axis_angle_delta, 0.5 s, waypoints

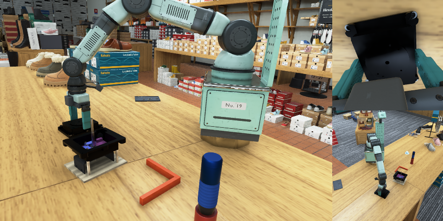R 573 82 33, 0 -1 -100, 84 -54 0, 94. Camera 81 870 389, 17 -93 -32, -98 -19 4

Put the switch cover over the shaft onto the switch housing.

position: -0.1 0.1 0.5; gripper: 8.0
